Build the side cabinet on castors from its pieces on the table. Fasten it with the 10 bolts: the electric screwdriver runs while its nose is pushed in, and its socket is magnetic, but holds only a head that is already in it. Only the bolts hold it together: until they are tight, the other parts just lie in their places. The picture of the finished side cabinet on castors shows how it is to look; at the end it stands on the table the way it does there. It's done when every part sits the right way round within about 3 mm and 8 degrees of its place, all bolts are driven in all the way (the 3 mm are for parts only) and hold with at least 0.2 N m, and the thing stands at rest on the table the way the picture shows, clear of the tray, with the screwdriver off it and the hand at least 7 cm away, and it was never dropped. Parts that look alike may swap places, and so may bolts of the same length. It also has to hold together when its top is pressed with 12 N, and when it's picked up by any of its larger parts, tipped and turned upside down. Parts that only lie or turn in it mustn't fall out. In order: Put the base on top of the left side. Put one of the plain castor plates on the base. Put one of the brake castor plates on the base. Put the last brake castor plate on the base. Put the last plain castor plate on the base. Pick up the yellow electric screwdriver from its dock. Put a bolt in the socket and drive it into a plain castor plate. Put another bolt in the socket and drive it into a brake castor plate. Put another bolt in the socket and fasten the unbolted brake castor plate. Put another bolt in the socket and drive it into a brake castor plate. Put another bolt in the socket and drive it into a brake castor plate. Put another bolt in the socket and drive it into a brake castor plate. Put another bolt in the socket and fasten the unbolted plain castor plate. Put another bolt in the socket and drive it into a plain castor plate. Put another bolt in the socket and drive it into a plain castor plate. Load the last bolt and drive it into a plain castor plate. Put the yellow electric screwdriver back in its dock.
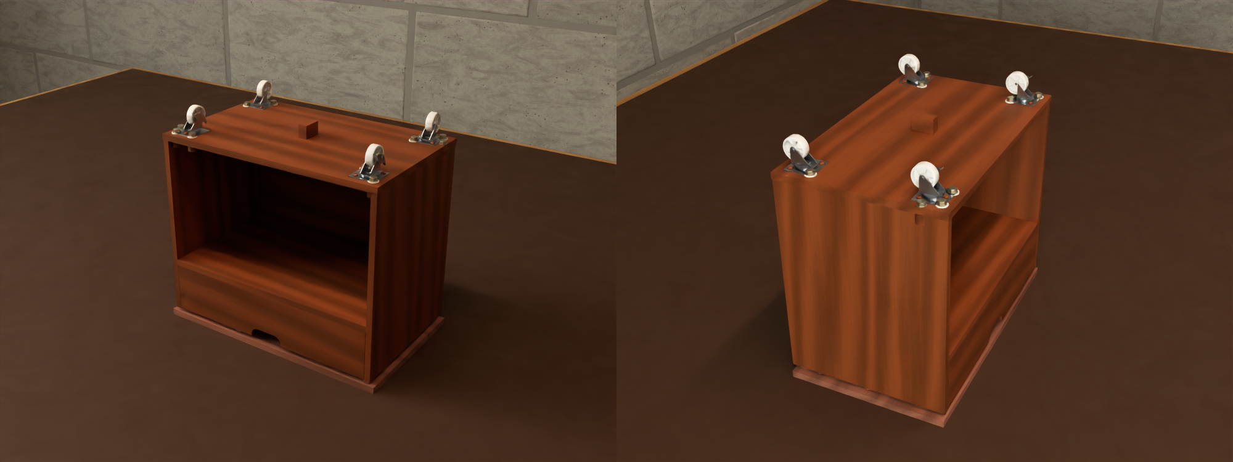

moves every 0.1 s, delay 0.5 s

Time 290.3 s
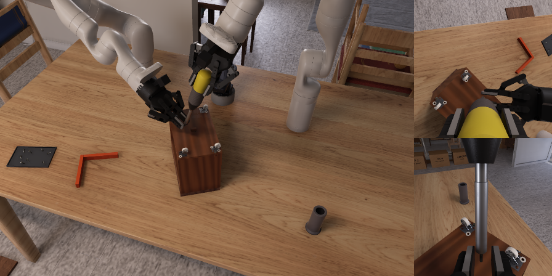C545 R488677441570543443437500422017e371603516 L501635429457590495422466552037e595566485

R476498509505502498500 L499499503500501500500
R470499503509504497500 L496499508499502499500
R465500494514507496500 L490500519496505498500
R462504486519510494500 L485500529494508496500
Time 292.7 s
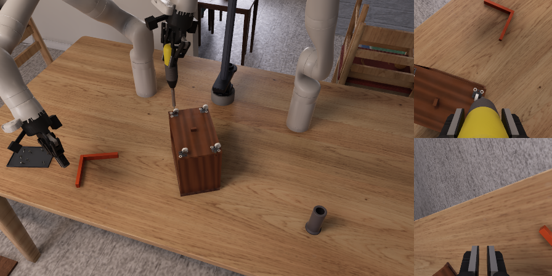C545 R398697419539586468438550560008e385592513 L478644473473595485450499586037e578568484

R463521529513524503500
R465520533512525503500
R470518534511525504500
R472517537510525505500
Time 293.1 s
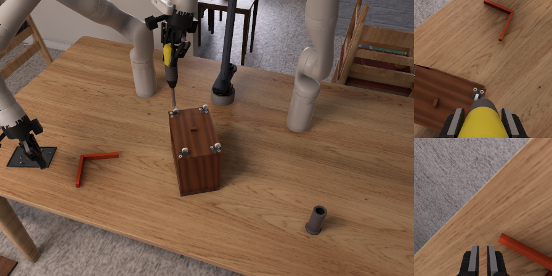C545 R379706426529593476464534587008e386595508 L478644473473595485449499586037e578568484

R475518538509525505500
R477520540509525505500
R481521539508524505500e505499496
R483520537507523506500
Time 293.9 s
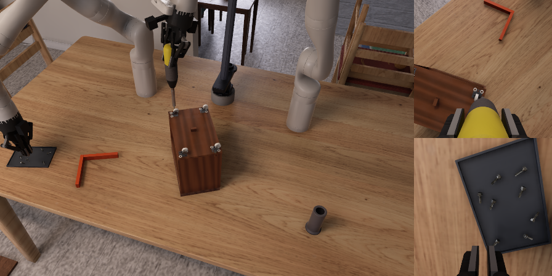C545 R352723455508599494535503593008e389595504 L478644473473595485449499586037e578568484

R501499500501500500500
hold
hold
R500501500
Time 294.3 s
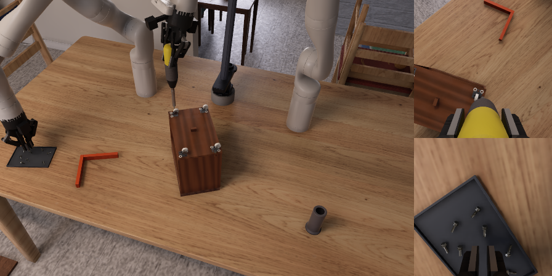C545 R347729466501600500558500582008e391595503 L478644473473595485450499586037e578568484

hold
hold
hold
hold
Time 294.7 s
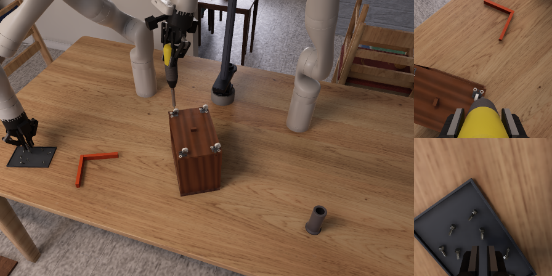C545 R347729467500600500558500581008e392595502 L478644473473595485450499586037e578568484

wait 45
R499499500500502500500 L500499500
R498499501500505500518 L500500499
R497499503500510500500 L500503499
R496498504500515500500 L500506499
R494497505500518500500 L500506500
R493497505500519500500 L500505500
R493497505500519500500 L501503500
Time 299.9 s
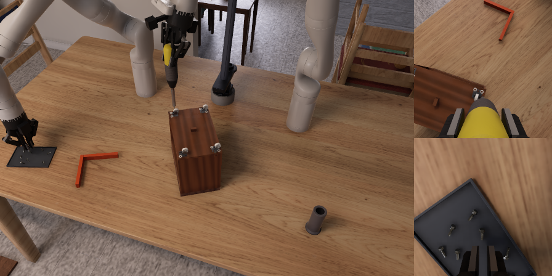C545 R347729467500600501559499581008e392595502 L478644473473595485450499586037e578568484

R494498505500519500500
R494498505500519500500 L500499500
R494498505500518500500
R495499504500518500500 L500499500500500499500
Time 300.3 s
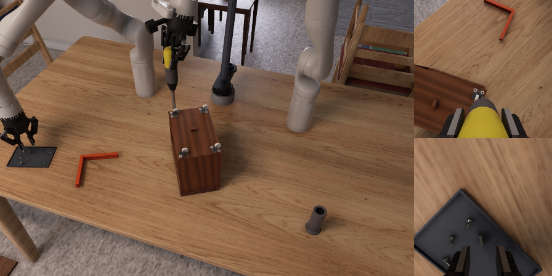C545 R345729468500600500574500567026e393595501 L478647472473595485450499586037e578568484

R495500505500519500500e499501499
R495502505500518500500
R495503506500517500500
R498503503500513500500
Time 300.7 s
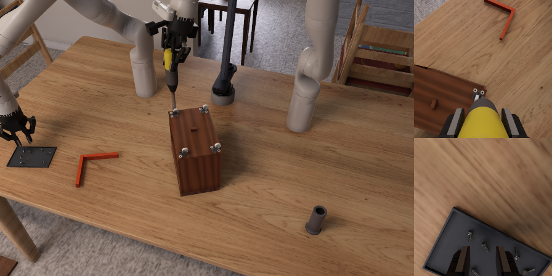C545 R342727470500600500590500543026e394596500 L478648472473595485449499586037e578568484

R499502501500509500500
R499501501500505500500
hold
hold
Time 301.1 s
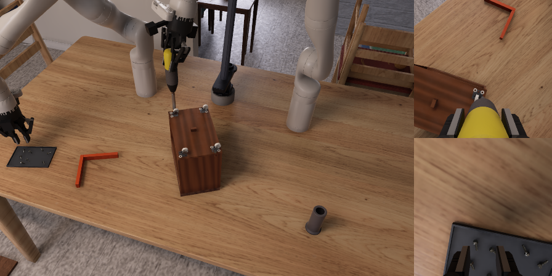C545 R340727472500600500599500516026e394596499 L478648472473595485449499586037e578568483

hold
hold
hold
hold
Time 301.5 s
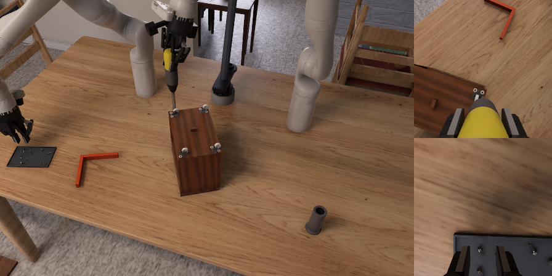C545 R339728473500600500600500502026e394597498 L478648472473595485449499586037e578568483

hold
hold
hold
hold
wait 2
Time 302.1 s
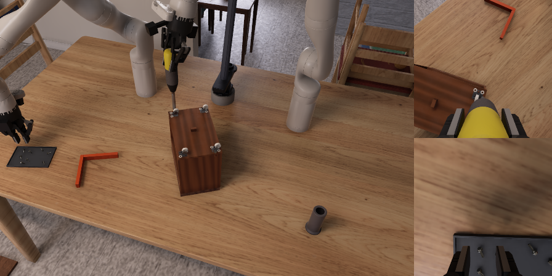C545 R339728473500600500600500501026e394597498 L478648472473595485449499586037e578568483

hold
hold
hold
hold
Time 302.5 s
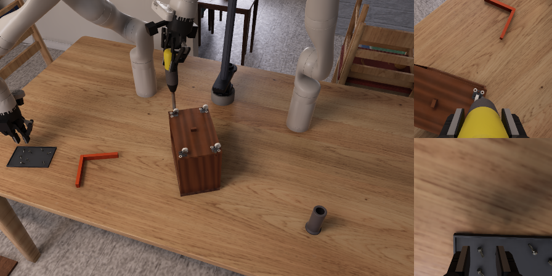C545 R339728473500600500600500501026e394597498 L478648472473595485449499586037e578568483

hold
hold
hold
hold
hold
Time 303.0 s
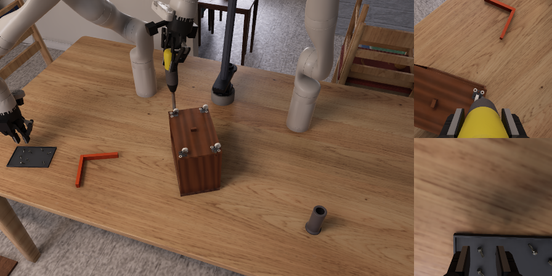C545 R339728473500600500600500501026e394597498 L478648472473595485449499586037e578568483

hold
hold
hold
R500500500500500500481
hold
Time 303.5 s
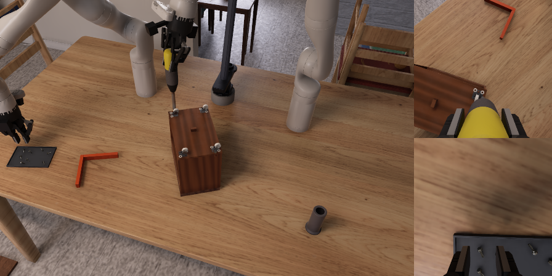C545 R339728473500600500600500501026e394597498 L478648472473595485449499586037e578568483

hold
hold
hold
hold
R500501500
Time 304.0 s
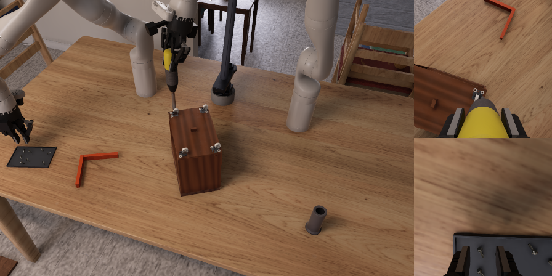C545 R339728473500600500600500501026e394597498 L478648472473595485449499586037e578568483

R500503500
R499507501 L500500501
R499511502 L500502501
R499513502 L500503501
R499512501 L500503500
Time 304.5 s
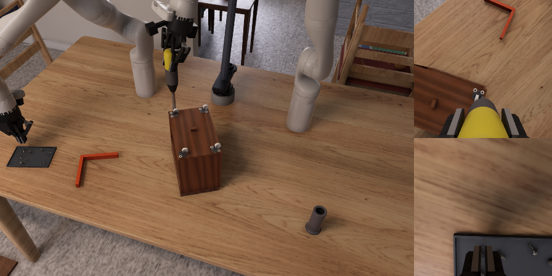C545 R339728473500600500600500501004e394597498 L478648472473595485449499586037e578568483

R499508500 L500503500
R499505498
R500503495 L501504500
R500501494
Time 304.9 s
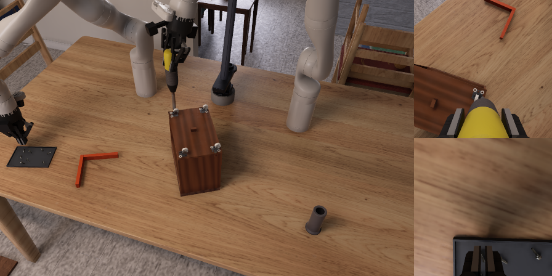C545 R339730474500600500600500501004e393599497 L478648472473595485449499586037e578568483

R500500492
R500501492 L500503500
R500500492 L500504500
R500500492 L500505500
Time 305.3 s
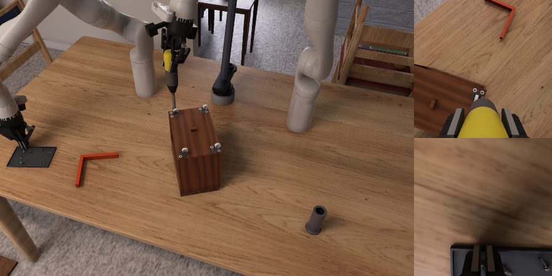C545 R339735474500600500600500501004e391601496 L478649472473595485449499586037e578568483

R500499493
R500500496
R500500498 L501503500
hold
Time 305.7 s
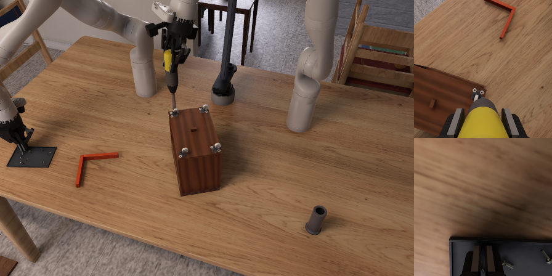C545 R339735470500600500600500501004e391602494 L478649473473595485449499586037e578568483

hold
hold
hold
hold
